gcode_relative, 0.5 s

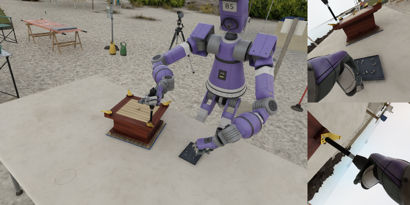R 691 -160 287, 85 -52 -8, 51 85 -7, 0, tips 12 50 118, 20 34 119, 6 41 73, -10 38 70. L 518 132 26, -16 -7 -99, -42 91 1, 3, tips 18 -34 107, 18 -60 108, 7 -43 74, -10 -40 66. Base. Camera 1339 376 763, -71 -50 -49, -61 79 7

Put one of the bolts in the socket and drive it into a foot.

T1 G91 G1 X3.1 Y0.8 Z0.1
T1 M100 (index) 0.3 -1.1 -0.3
T2 G91 G1 X0.0 Y0.0 Z0.0 A0.0 B0.0 C0.0 S2.1
